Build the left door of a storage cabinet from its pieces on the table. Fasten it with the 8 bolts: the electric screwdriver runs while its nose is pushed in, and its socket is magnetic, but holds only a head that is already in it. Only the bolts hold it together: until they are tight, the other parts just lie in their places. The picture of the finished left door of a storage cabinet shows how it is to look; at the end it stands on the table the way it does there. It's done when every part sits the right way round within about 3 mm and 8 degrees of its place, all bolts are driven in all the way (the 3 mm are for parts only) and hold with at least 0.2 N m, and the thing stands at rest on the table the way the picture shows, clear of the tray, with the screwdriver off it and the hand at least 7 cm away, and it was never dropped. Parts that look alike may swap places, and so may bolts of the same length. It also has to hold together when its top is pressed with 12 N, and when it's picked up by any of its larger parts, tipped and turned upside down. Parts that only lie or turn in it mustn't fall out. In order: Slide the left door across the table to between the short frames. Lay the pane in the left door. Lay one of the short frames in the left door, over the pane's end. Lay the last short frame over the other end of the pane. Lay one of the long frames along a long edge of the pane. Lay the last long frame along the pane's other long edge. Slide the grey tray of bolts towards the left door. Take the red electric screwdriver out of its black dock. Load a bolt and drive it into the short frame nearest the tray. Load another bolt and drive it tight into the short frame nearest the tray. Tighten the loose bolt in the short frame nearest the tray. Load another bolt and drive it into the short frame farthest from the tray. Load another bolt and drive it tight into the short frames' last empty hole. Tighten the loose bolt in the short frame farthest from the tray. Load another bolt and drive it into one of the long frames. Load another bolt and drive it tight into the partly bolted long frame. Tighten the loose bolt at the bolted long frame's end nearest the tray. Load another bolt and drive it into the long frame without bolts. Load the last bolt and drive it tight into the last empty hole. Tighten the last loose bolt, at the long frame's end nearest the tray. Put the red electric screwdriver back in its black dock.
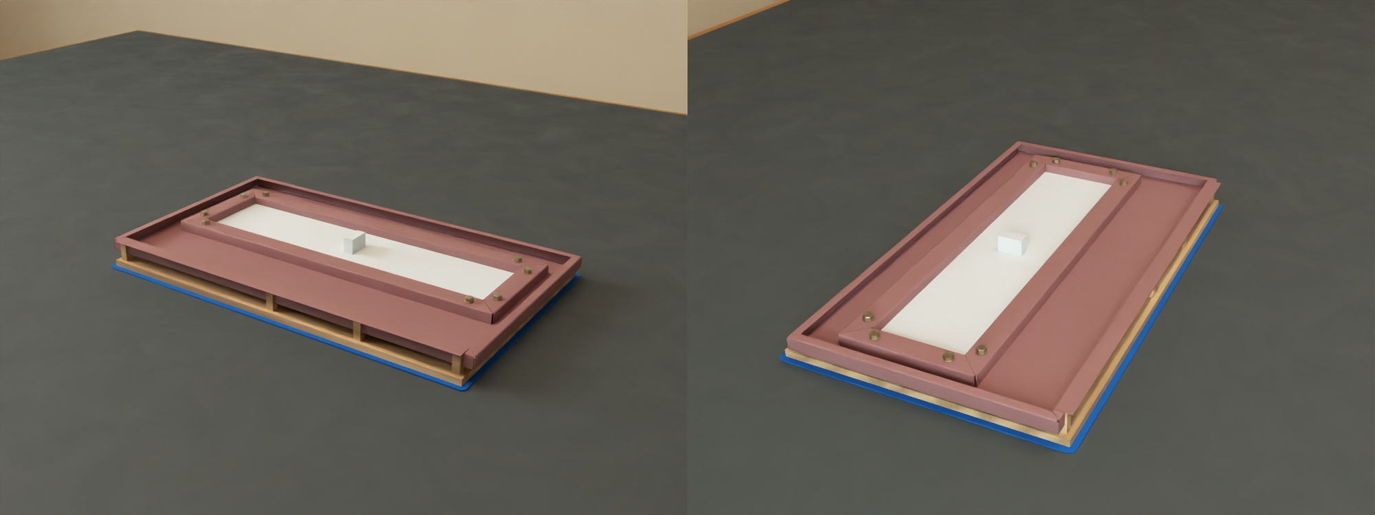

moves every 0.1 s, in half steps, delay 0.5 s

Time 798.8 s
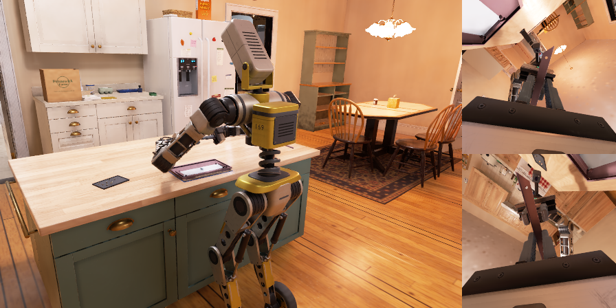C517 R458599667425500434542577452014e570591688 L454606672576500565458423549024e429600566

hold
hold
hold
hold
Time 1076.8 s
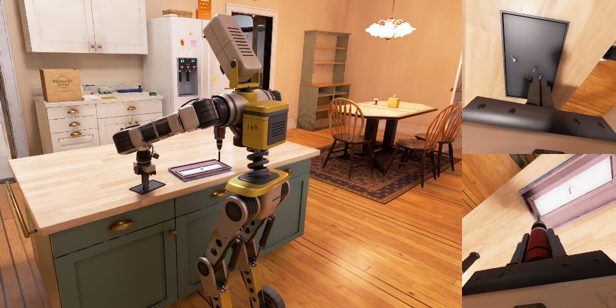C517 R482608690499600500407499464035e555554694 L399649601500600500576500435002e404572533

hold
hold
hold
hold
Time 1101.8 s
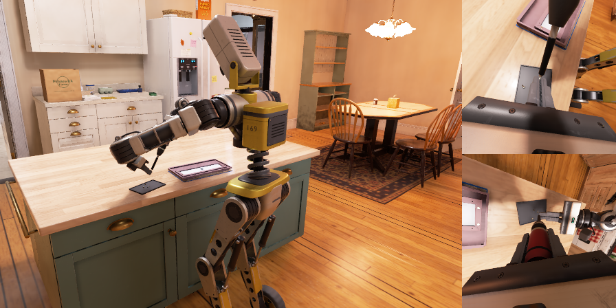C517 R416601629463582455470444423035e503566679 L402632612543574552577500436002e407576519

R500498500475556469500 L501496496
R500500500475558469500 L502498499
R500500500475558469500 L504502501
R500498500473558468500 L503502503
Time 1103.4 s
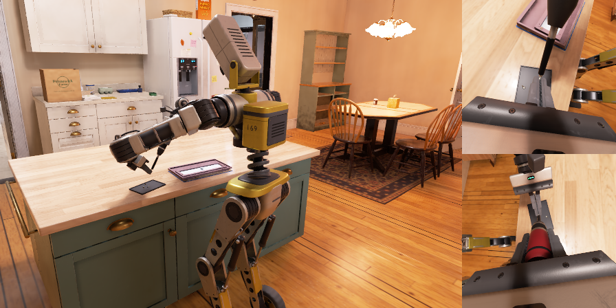C517 R416600630464582455423501564035e503566679 L402632612542574552577500436002e406574519

hold
hold
hold
hold
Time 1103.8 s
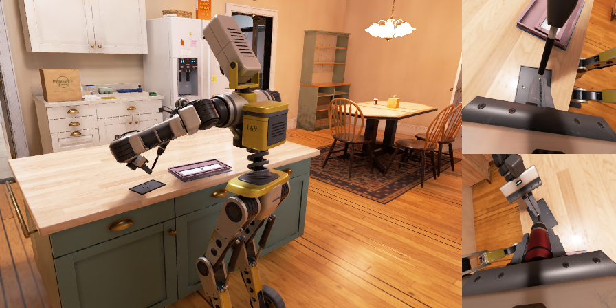C517 R416600630463582455439515577035e503566679 L402632612542574552577500436002e406574519

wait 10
L502500499
R500498498501496502500 L502502499
R499498498504488507500 L502502500
R499498498509478513500 L500502502
R500498500517462521500 L498500501
R500498500522450528500 L496496499
R500498500523444531500
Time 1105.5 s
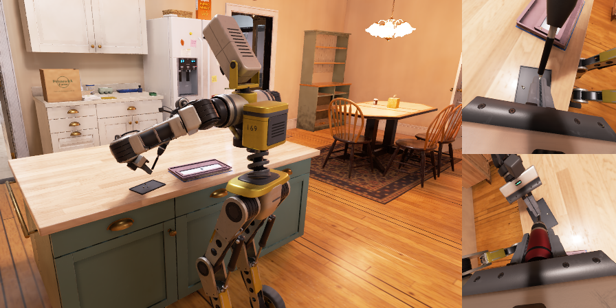C517 R416601630464582456438515577035e503566679 L402632612542574552577500436002e406574519

R500500500525444531500 L501498496
R500500500527442532500 L504498499
R502500500527442532500
R500498500525442531500 L503498505
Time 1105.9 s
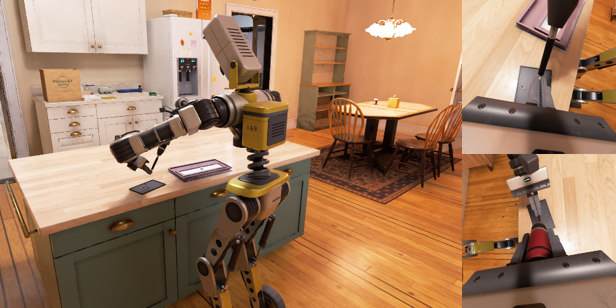C517 R416600630463582456422499562035e503566679 L402632613543574552577500436002e406575519

R500498500525442531500 L501498504
R500498498527442532500
R500500498527442532500
R500502500525442531500
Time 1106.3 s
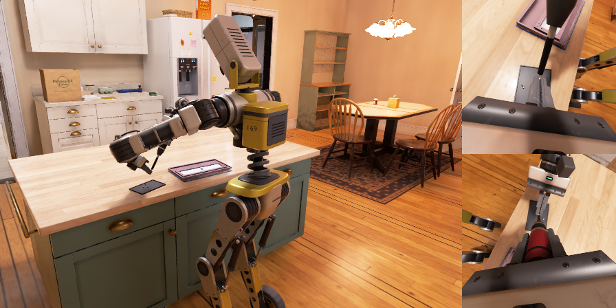C517 R416600630463582456407469520035e503566679 L402632612542574552577500436002e406574519

R500502500525442531500
R500500500526444529500
R500500498522450526500
R500500498517460521500
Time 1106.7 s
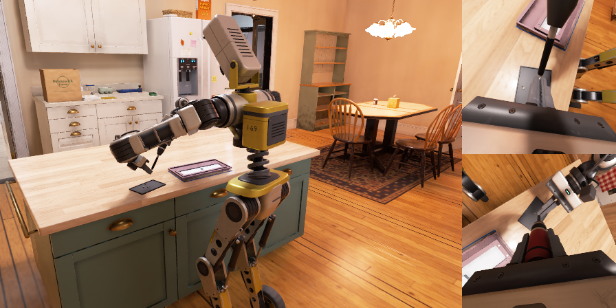C517 R416600630463582456419449472035e503566680 L402632613542574552577500436002e406575519

R500500498513472516500
R500500500506486508500
hold
hold
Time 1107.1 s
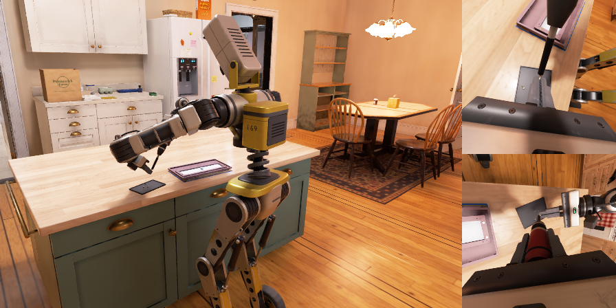C517 R416600630464582456452443433035e503566680 L402632613542574552577500436002e406575519

hold
hold
hold
hold
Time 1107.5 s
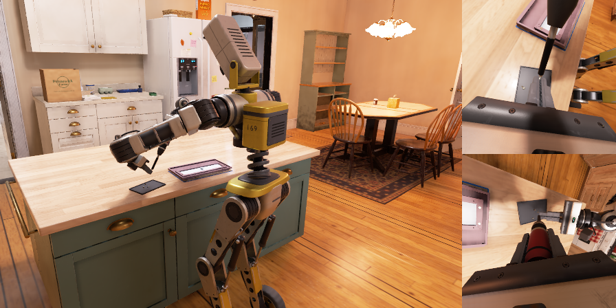C517 R416600630463582455471444422035e503565680 L402632613542574552577500436002e406575519

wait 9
L500500498
L499504498
L495510495
L492520490
R500496500 L488526489
L488528489
L492526490
L496516493
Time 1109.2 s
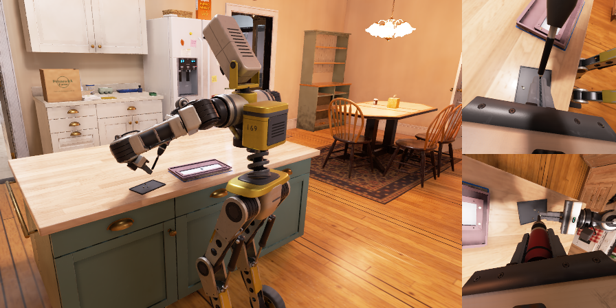C517 R416601630464582456470445422035e503566680 L402632613543574552577501436002e406575519

L497508497
hold
hold
hold
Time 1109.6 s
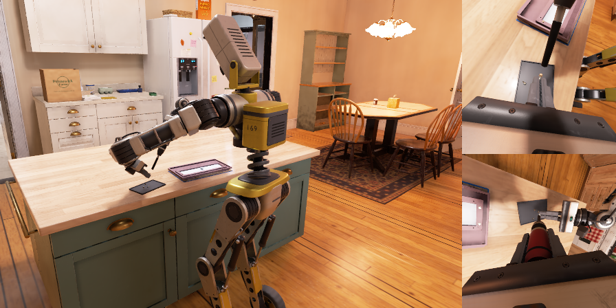C517 R416601630464582456470445422035e503566680 L400637611543574552577500436002e407577519

hold
hold
hold
hold
